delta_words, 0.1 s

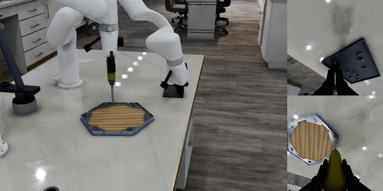R -144 429 1332, 0 100 0, -20 0 98, 34. L 162 589 1443, 19 96 19, -70 0 71, 2. Camera 620, -1 39 92, 100 2 0

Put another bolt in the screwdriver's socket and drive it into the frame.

R down 2 close 34 L up 8 tipaway 0 close 1
